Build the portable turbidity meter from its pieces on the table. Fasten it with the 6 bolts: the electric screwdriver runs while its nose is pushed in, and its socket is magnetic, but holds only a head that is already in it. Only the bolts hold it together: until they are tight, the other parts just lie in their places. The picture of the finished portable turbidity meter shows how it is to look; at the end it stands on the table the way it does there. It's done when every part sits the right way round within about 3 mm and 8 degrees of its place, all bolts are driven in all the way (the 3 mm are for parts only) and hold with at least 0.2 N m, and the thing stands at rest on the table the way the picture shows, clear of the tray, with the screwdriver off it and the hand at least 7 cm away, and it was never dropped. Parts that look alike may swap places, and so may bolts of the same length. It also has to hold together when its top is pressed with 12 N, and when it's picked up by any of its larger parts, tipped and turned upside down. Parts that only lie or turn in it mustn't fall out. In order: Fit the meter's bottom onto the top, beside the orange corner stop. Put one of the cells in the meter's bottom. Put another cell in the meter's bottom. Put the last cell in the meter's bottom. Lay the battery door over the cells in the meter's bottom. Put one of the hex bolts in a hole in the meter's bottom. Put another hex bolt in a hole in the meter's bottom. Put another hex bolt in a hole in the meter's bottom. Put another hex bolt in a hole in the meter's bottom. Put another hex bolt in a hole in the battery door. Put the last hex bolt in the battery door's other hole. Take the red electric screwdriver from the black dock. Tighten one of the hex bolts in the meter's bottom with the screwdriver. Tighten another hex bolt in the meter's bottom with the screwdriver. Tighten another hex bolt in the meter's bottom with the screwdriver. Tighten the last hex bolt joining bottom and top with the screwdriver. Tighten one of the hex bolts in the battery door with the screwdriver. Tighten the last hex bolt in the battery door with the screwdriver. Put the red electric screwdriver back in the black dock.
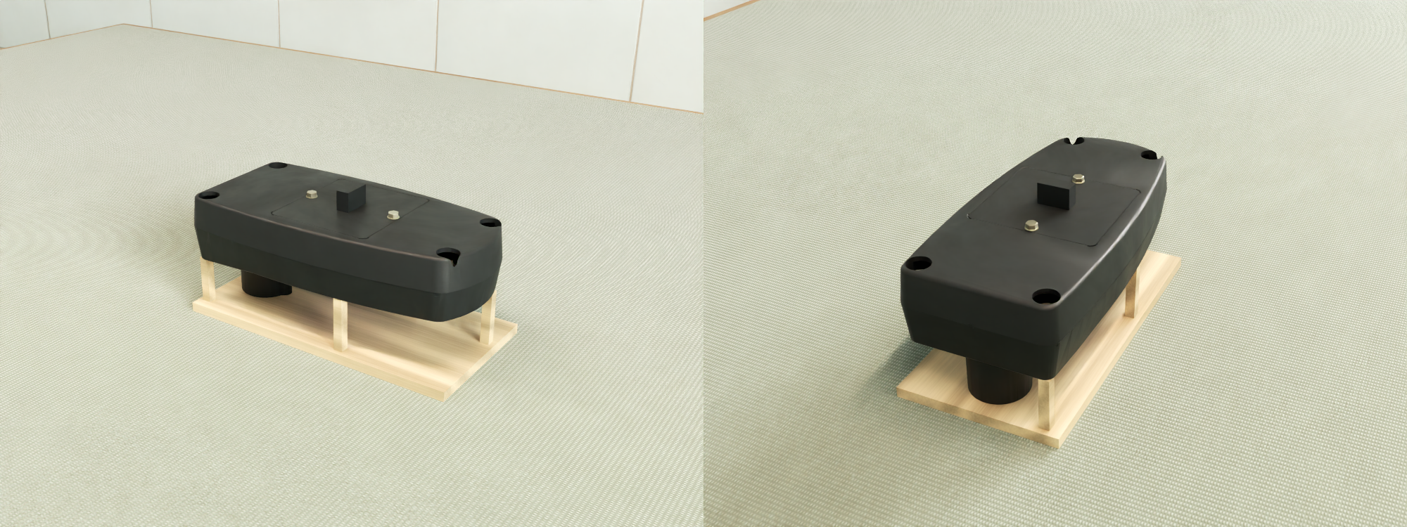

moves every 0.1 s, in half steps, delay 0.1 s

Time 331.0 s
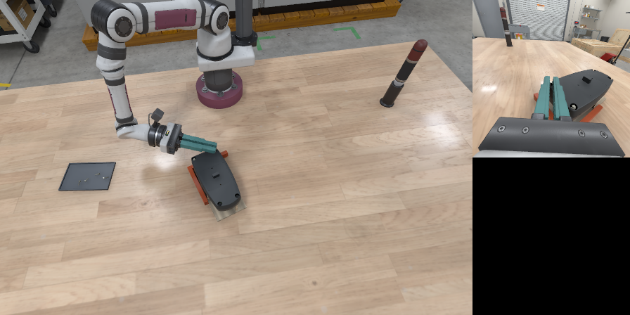C556 R481653364597519484484501401006

hold
hold
hold
hold
hold
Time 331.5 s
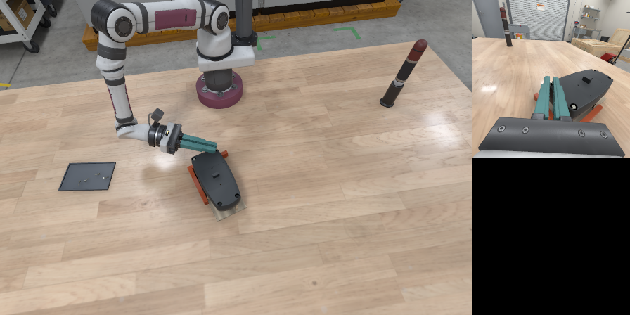C556 R481653364597519484484501401006

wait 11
R500500500500500500514
R500500500500500500508
hold
hold
hold
